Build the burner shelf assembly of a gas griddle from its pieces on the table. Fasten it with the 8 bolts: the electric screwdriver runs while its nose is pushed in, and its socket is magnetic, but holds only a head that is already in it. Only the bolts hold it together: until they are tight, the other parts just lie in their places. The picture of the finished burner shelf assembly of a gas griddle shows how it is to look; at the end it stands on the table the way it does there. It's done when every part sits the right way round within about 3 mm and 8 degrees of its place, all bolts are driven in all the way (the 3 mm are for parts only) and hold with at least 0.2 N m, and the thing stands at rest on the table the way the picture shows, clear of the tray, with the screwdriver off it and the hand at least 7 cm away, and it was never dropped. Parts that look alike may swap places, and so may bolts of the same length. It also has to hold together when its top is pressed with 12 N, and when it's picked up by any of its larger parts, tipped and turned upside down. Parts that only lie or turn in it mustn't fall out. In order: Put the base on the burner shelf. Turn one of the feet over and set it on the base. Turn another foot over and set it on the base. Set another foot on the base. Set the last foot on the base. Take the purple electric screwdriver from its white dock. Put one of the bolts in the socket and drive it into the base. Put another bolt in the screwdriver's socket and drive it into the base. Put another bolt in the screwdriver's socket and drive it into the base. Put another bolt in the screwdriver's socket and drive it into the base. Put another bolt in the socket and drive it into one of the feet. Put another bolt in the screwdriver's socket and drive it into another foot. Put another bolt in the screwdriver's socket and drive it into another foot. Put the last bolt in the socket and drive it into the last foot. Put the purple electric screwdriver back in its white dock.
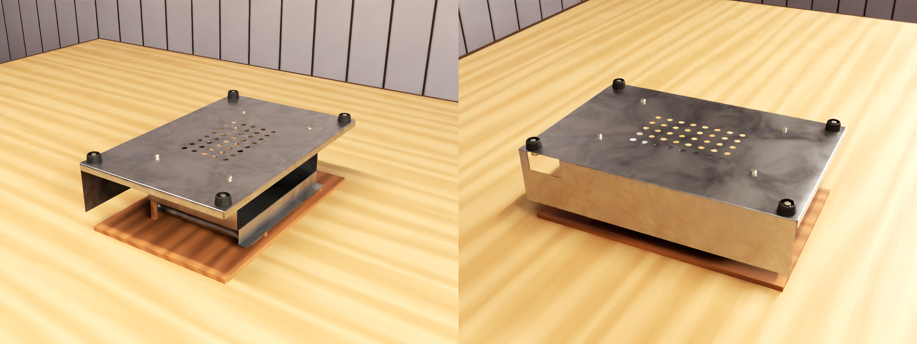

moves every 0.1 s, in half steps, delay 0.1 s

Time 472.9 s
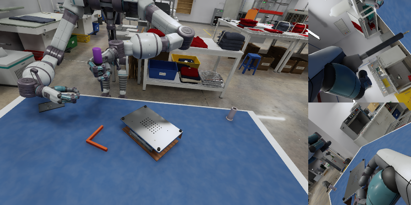C536 R406619419585517550550504414000t524544633i527574635m509554593e316612526 L449576396543508410590501543000t548426630i529453586m508453584e551554508

R418520561474518551500 L586552521502482502500
R421524559478518551500 L588548519500482500500
R423530559481518550500 L586550519500482500500e527502538
R427540558483516550500 L586552519502482500500
R427546556485516550500 L586552519502482500500
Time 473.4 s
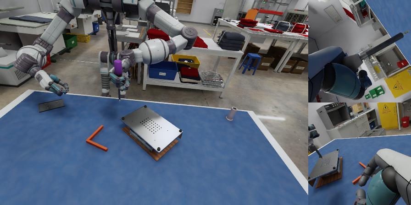C536 R381626434570567525533501405000t524544633i527574635m509554593e285605548 L474591402558507419582501558000t548426630i529453586m508453584e559557519

R430548552487516551500 L588550519502482502500
R433552555489516551500 L588548519502482502500
R436556553491516551500 L587548517502484500500e518494531
R436560549493516549500 L583550516502486500500
R439560544495516546500 L569544514
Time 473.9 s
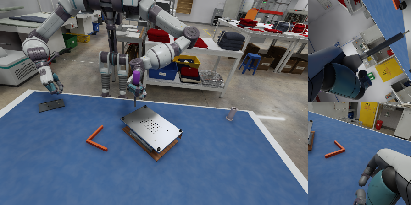C536 R363639447539592508519500402000t524544633i527574635m509554593e271598564 L495603407568508427573501568000t548426630i529453586m508453584e564557529

R446560541496514542500 L553540512502494502500
R457548532497512536500 L540526506
R466536525498508528500 L528518504
R480522513499504518500 L516512504
R489512504 L506506503502500500500
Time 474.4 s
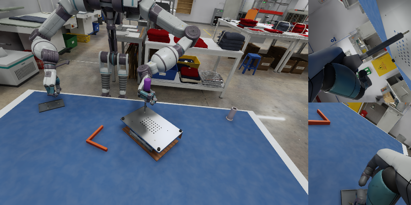C536 R347653457503600499506499400000t524544633i527574635m509554593e270599573 L511614410572508431569502573000t548426630i529453586m508453584e567557534

hold
hold
hold
hold
hold
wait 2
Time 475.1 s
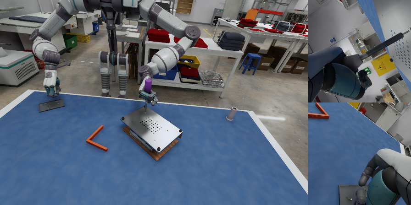C536 R346655458500600500506500400000t524544633i527574635m509554593e270599574 L512615410572508431569501573000t548426630i529453586m508453584e567557535

hold
hold
hold
hold
hold
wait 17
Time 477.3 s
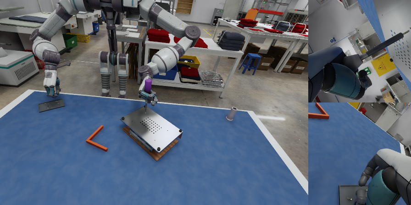C536 R346655458500600500506500400000t524544633i527574635m509554593e270599574 L512615410572508431569501573000t548426630i529453586m508453584e567557535

hold
hold
hold
hold
hold
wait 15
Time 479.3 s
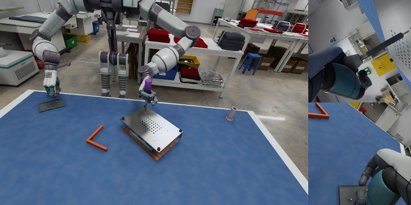C536 R346655458500600500506500400000t524544633i527574635m509554593e270599574 L512615410572508431569501573000t548426630i529453586m508453584e567557535

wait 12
Lm501489488
hold
hold
hold
hold
hold
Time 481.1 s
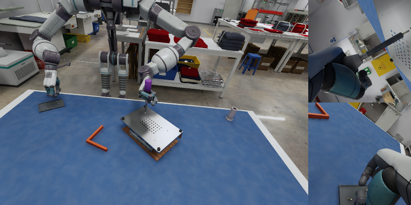C536 R346655458500600500506500400000t524544633i527574635m509554593e270599574 L512615410572508431569501573000t548426630i529453586m508453584e567557535

hold
Lm500489488
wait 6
L496498501
L492500503
L492502503i501490485
hold
L500502502
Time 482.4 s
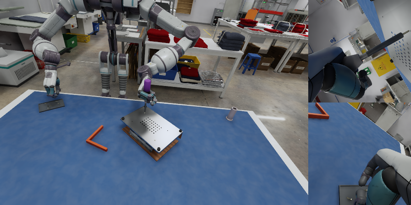C536 R346655458500600500506500400000t524544633i527574635m509554593e270599574 L511615411572508431569501573000t548426630i529453586m508453584e567558534

hold
hold
L500500500
Lm500489488
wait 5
Li502490485
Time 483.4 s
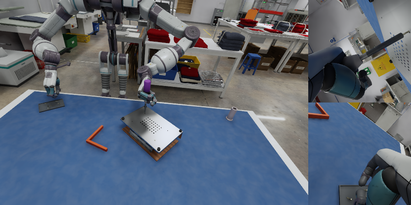C536 R346655458500600500506500400000t524544633i527574635m509554593e270599574 L511616411572508431569501573000t548426630i529453586m508453584e567558535

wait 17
L500500500
hold
hold
hold
hold
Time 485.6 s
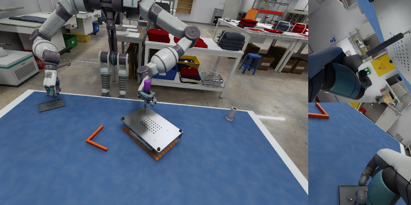C536 R346655458500600500506500400000t524544633i527574635m509554593e270599574 L511616411572508431569501573000t548426630i529453586m508453584e567558535

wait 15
Li502490486
hold
hold
L500498500
L500496498i502490485
L500494498
R500498500
L502496500
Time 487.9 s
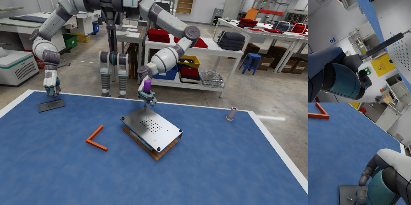C536 R346655458500600500506500400000t524544633i527574635m509554593e270599574 L511616411572508431569501573000t548426629i529453586m508453584e567558535

hold
L502498500
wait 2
L500500500
L500502500e501494494
hold
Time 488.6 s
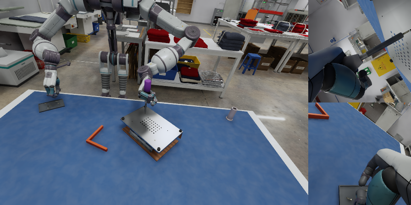C536 R346655458500600500506500400000t524544633i527574635m509554593e270599574 L512615410572508431569501573000t548426629i529453586m508453584e567558535

L500502500
hold
hold
hold
L498500502
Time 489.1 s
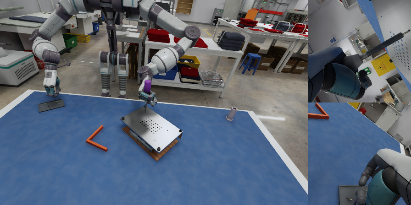C536 R346655458500600500506500400000t524544633i527574635m509554593e270599573 L512616410572508431569501573000t548426629i529453586m508453584e567557534

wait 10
Li501491485
hold
hold
hold
hold
Li502491484
hold
hold
hold
hold
L500500500m501489488
L502502500
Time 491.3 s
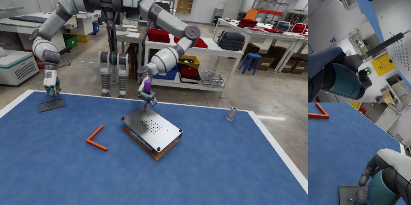C536 R346655458500600500506500400000t524544633i527574635m509554593e270599574 L511616410572508431569501573000t548426630i529453586m508453584e567557534

L502504500
L500504500
hold
L498502502
L500502500
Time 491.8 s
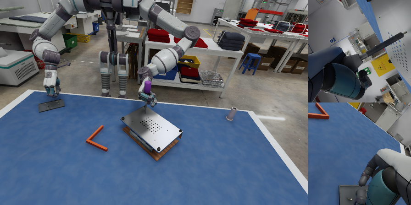C536 R346655458500600500506500400000t524544633i527574635m509554593e270599574 L512617410572508431569501573000t548426630i529453586m508453584e567558534

L500502500
hold
L502500500m500489488
hold
L502500502
hold
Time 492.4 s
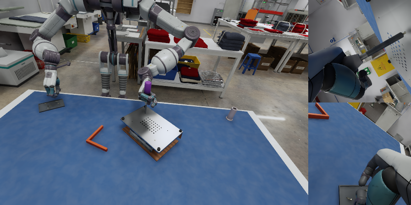C536 R346655458500600500506500400000t524544633i527574635m509554593e270599574 L512618410572508431569501573000t548426630i529453586m508453584e567558534

L498498502
hold
L496498499i501490485
L498498498
L501498496
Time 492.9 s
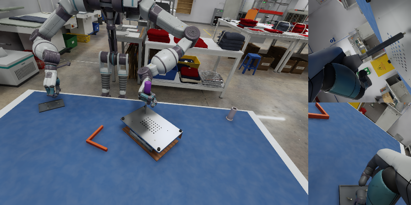C536 R346655458500600500506500400000t524544633i527574635m509554593e270599574 L512618411572508431569501573000t548426630i529453586m508453584e567558534

L502498498
L502500500
L502500502m500490488
L501500504
hold
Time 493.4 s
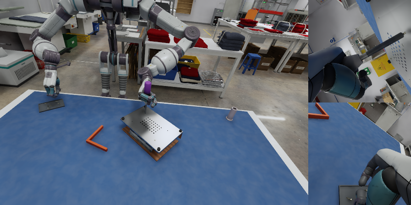C536 R346655458500600500506500400000t524544633i527574635m509554593e270599574 L512618410572508431569501573000t548426629i529453586m508453584e567558534

L498498502
L496500499
L496500497
Li502491485
L501500496
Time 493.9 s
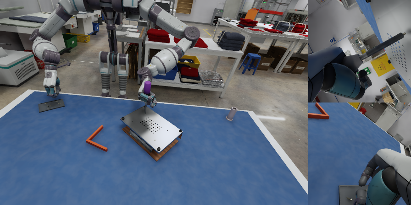C536 R346655458500600500506500400000t524544633i527574635m509554593e270599574 L511618410572508431569501573000t548426629i529453586m507453584e567558534

L502500498
L502500500
L502500502
hold
hold
hold
